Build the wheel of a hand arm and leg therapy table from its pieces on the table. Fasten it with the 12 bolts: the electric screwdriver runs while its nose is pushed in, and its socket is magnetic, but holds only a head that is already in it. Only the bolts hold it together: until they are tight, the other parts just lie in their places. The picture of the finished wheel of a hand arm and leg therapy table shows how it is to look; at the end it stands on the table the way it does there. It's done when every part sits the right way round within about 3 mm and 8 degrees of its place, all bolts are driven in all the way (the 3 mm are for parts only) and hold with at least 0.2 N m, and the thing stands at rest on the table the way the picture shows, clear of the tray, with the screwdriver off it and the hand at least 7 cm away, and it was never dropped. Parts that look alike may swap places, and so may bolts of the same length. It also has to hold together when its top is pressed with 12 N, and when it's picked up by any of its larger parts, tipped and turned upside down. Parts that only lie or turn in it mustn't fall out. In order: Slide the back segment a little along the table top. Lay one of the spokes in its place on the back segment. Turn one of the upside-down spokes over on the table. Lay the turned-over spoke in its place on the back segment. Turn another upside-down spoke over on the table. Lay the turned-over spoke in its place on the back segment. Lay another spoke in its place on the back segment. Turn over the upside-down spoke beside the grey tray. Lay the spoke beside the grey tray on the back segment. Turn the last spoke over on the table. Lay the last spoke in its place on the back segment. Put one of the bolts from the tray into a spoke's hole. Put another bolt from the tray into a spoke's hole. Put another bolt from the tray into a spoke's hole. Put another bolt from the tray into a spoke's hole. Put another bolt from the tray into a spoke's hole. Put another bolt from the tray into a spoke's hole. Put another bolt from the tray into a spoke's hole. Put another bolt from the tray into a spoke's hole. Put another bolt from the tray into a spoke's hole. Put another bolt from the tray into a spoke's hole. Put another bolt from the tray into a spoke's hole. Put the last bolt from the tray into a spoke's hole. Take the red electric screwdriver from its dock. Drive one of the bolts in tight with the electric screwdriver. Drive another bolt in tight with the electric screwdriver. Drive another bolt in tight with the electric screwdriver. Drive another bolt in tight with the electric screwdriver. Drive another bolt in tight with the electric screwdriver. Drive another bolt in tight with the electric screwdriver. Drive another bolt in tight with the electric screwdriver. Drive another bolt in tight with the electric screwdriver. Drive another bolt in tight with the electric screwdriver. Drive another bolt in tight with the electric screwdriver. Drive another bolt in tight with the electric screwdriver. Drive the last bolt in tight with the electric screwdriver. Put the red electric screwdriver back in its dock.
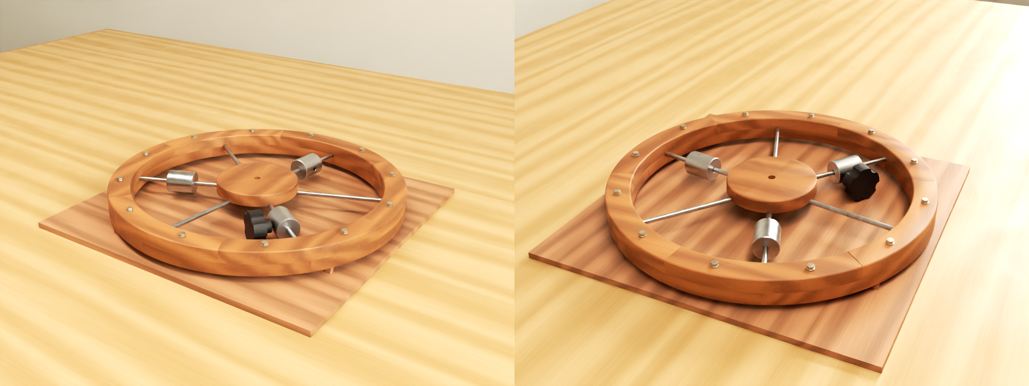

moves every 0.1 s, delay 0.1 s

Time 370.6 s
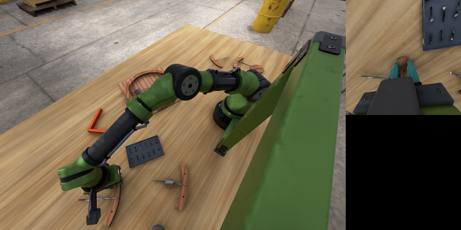C557 R452632256499600500595501533023e509549304

R521501496500519499500
R520500496500518499500
R519500496500518500500
R519500497500519500500e505488503
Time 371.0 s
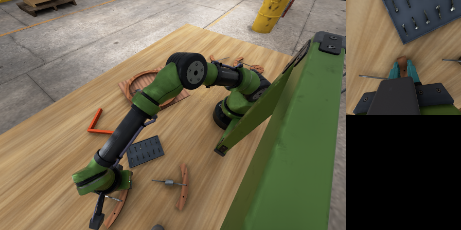C557 R462632254499600500600501502023e511543305

R519499497500519500500e503491506
R519499497500519500500
R519499496499519500500
R519500496499518500500
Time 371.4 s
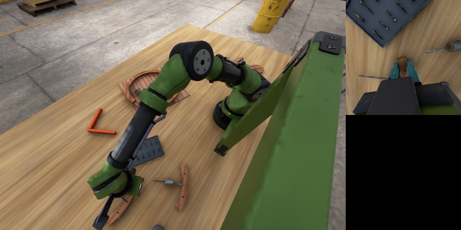C557 R470632253499600500597501476023e514538306

R517500497500516500500
R514500498500513499500
R508500499500508500500
R503500499500503500500
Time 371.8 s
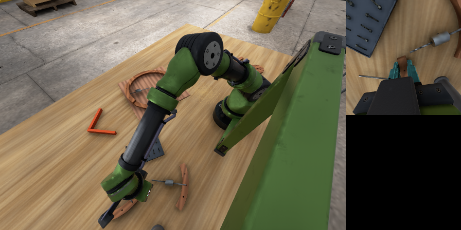C557 R475632252499600500591500458023e516535305

R501500500
hold
hold
hold
R500500500500500500517
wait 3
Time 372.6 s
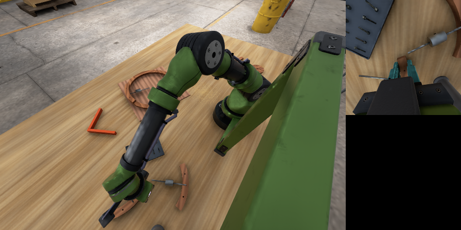C557 R476632252500600500591500458027e516535305

hold
hold
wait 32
R500499500
R499492500500499500500
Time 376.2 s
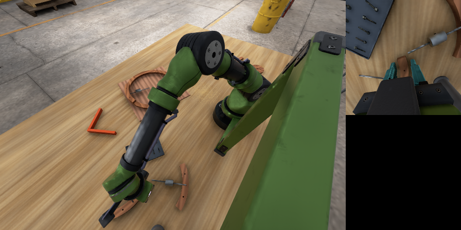C557 R476632252500600500591500458040e516535305

R498484501500497500497
R498480501500492500507
R498480501500486500490
R496481501500482500500
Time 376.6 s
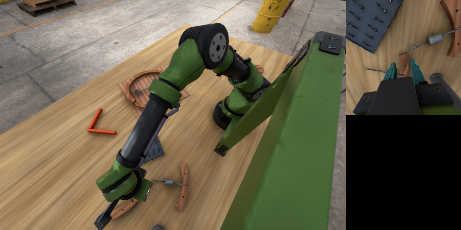C557 R475624252500600500595500469037e518532307

R493484502500481500500
R491486502500482500500
R490488502501482500496e495503505
R489489502501482500500
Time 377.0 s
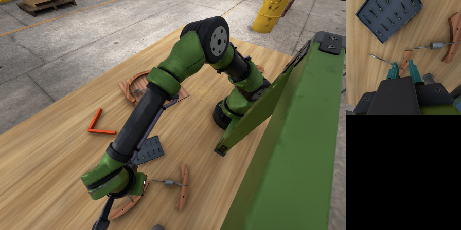C557 R471617253500600500600500501026e517532309

R489490502500482500500
R488492503500482500500
R487494504500481500500
R486496504500481500500
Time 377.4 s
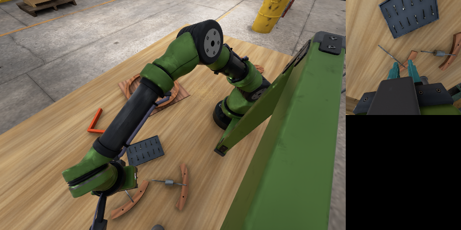C557 R466614254500600500597500525026e516534310

R485498504500482500500
R484500504500482500500
R484502504500482500500
R484504504500482500500
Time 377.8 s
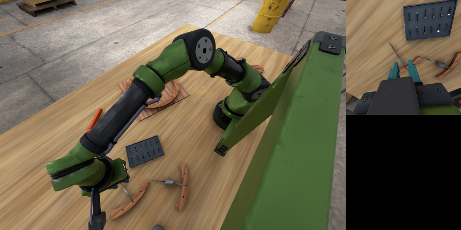C557 R459614256500600500585500553026e513538310

R484506504500482500500
R486507504500484500500
R489506503500487500500
R493503501500493501500
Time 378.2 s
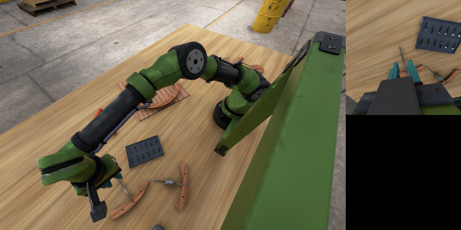C557 R453617258500600500571500570026e510543309

hold
R500500500
R500500500500500500500
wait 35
R500501501
R496504504
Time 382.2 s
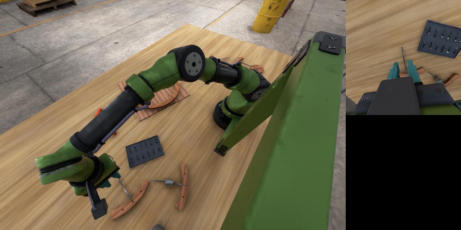C557 R453617258500600500571501571026e509543309

R491508508500500500503
R486514514
R484519517500500500494
R488522514
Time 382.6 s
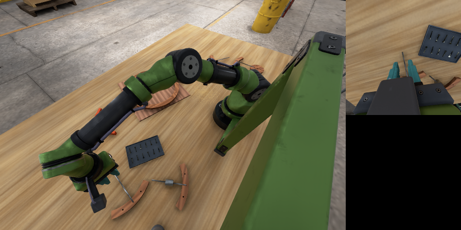C557 R447623263500600500571500571026e507548311

R493521507500500500490
R497517503
R499513501
R500508500
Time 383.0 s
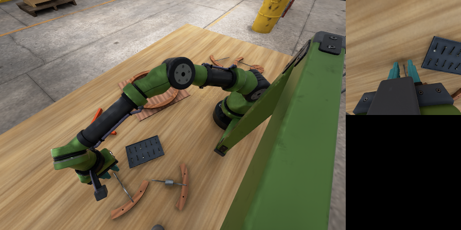C557 R446630265500600500571500571016e505552311

R500504499
R500503499
hold
hold
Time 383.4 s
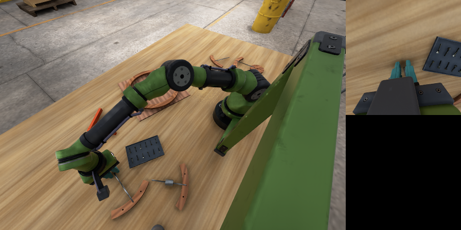C557 R446632265500600500571500571016e505553311

R500500500500500500491
hold
hold
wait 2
R500500500500500500497
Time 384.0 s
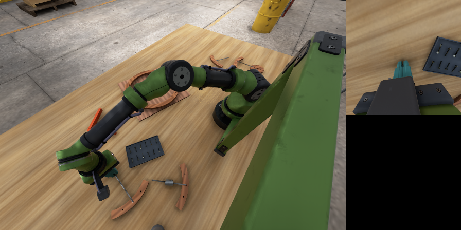C557 R445632265500600500571500571004e505553311

hold
R500500500500500500503
hold
hold
hold
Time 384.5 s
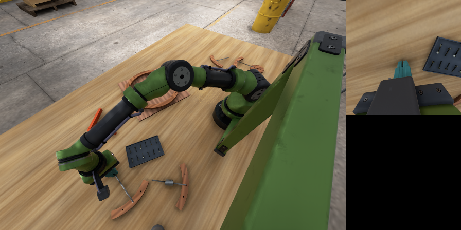C557 R445632265500600500571500571004e505553311

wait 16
R500498500
R501489499499500499500
R503479498498500498500
R505471495497500497500
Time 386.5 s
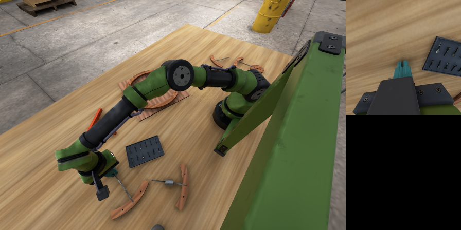C557 R446629265501600499571500571004e505551311

R507466492496500496500
R511465488496500496500
R514467485496500496500
R517471482496500496500
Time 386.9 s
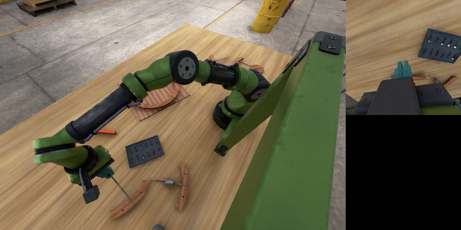C557 R450614261506600493571500571004e508545311

R518476482496500496500
R516483484497500496500
R512489489498500497500
R507495494
